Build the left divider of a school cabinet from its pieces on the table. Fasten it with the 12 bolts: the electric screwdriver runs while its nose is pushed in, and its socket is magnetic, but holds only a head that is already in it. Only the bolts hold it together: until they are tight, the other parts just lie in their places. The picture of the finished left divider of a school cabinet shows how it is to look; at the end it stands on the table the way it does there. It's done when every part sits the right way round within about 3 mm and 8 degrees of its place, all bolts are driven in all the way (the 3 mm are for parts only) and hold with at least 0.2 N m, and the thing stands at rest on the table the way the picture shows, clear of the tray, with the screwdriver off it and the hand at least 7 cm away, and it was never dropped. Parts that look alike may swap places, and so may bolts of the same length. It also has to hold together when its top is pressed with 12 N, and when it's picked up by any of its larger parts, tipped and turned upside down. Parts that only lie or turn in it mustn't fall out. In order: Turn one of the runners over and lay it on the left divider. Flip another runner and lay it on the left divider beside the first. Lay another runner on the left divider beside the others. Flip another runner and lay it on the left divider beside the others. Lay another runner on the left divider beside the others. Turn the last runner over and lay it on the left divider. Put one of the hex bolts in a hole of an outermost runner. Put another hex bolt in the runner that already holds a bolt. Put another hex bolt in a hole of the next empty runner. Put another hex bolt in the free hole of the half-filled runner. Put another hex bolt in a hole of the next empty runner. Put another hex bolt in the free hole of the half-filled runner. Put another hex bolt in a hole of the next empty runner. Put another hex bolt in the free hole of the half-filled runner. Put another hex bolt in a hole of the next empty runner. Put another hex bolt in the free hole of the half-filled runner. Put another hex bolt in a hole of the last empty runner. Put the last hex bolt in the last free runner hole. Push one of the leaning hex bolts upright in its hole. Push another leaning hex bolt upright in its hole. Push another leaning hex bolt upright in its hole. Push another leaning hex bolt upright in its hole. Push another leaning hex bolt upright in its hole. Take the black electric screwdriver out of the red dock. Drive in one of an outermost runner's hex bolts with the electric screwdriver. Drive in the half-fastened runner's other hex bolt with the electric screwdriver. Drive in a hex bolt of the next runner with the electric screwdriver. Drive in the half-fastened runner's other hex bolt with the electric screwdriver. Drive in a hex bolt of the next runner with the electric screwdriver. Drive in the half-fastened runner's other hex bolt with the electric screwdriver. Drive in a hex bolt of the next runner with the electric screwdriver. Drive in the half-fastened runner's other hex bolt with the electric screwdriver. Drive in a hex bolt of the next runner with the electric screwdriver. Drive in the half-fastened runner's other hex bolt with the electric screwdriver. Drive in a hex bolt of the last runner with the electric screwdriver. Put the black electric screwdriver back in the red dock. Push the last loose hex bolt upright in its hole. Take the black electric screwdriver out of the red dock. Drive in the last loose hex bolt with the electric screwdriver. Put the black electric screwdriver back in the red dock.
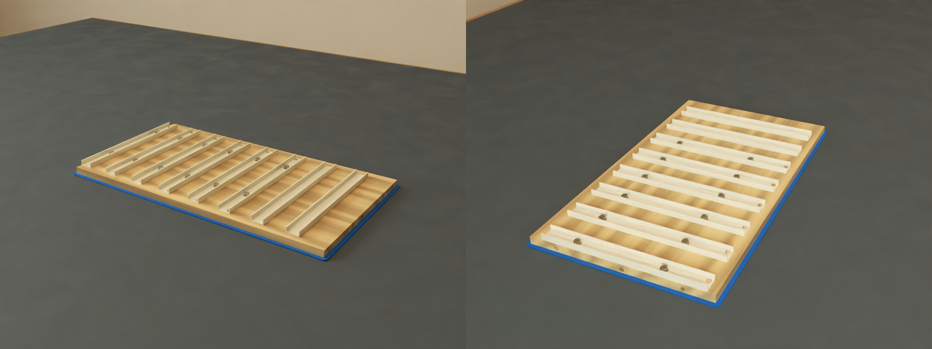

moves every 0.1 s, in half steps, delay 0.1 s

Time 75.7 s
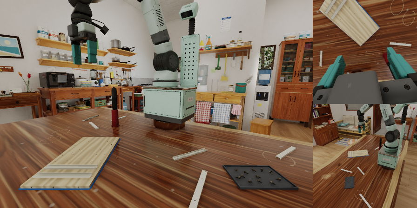C509 R430483389500600500418500557094e484388438

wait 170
R497504507500496500500
R491512517500492500500
R485522533500486500500
R477532547500478500460
R473544563500470500460
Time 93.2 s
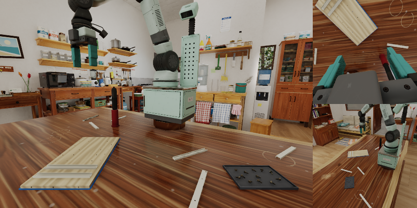C509 R427486394500600500414500550094e483388439

R468552575500464500460
R466554579500464500460
R466556576500464500472
R467562578500464500500
R468564575501466502500
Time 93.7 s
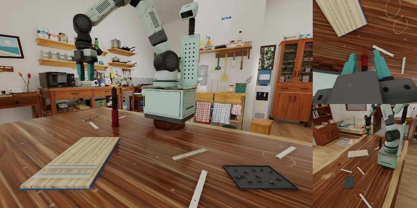C509 R418502416500600500401500516038e473391445

R467568578501466502500
R466568576500466500500
R465566577500466500500
R464568575501466502500
R466568572501468502500
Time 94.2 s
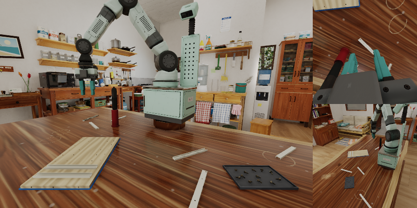C509 R408521437500600500401500484038e457399452

R466570572500468500500
R467570569500468500500
R470572570500468500500
R470574570501468502500
R469574565499470503500
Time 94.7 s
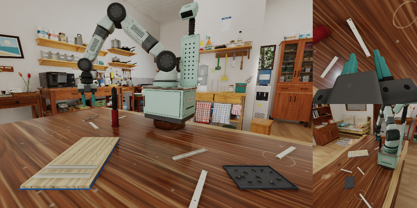C509 R400539454501600500409501458038e445410462

R472572559500472500500
R475572555500476500500
R481562542500480500500
R486548527501486502500
R489532513501492502500
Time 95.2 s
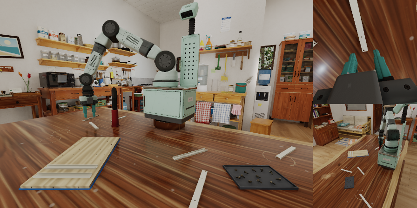C509 R393557468501600500421500438038e434426475

R494516506
R498506501
hold
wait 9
R500502500500500500497
R503508501
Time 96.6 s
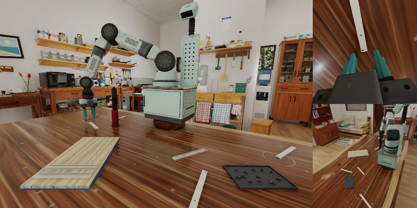C509 R392560469500600500423500437038e432430476

R503512501
R500514500
R500516500500502500497
R500516500
R497512499500500500497
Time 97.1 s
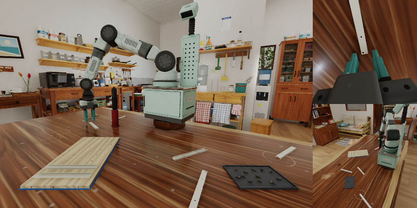C509 R393564469500600500422500437032e430433475

R498508501
R501506502500500500497
R501504502
hold
R500502500500500500497
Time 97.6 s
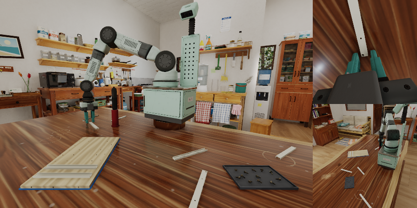C509 R393566469500600500422500437026e430435475

hold
R500500500500500500497
hold
R500500500500500500497
hold
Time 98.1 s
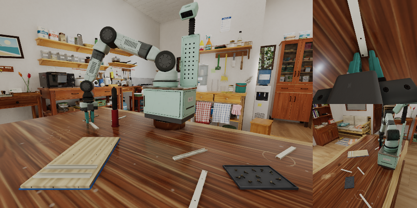C509 R393566469500600500422500437017e430435475

R500500500500500500497
hold
R500500500500500500497
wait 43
R501496502
R501490502
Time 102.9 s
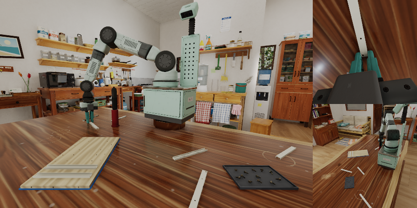C509 R393566470500600500422500437014e430434476

R497478499501504502500
R488460496504510502500
R478444490509516507500
R470436485515522510500
R470438481523528512500
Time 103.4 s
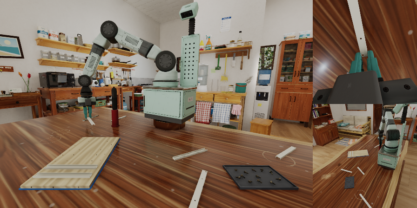C509 R389556468497600505417500444014e432428472

R471444483530530515500
R472448480536528518500
R476456484541526517500
R479460485544524515500
R485462486546522514500
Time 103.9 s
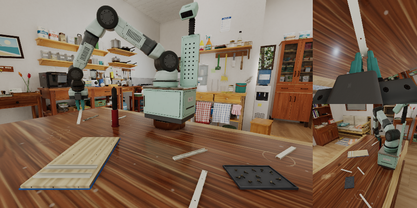C509 R382542464488592537405500468014e439423440

R488464488547520512500
R492466491548518511500
R492464491550516510500e523572409
R493462488551516507500
R494464490550516505500
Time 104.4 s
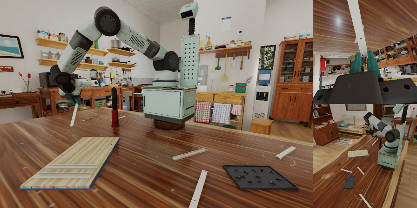C509 R380531460489566574401500485014e446436411

R496468489550516505500
R498472489550514502500
R500478488551514500500
R500488488551514500500
R500498488551514500500
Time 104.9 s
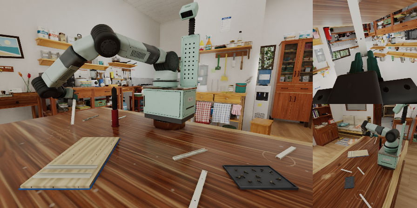C509 R379523456500521598400499500014e446465401

R498506489547514497500
R500512488545512497500
R501516490536510494500
R502518496526506496500
R503518501515504498500
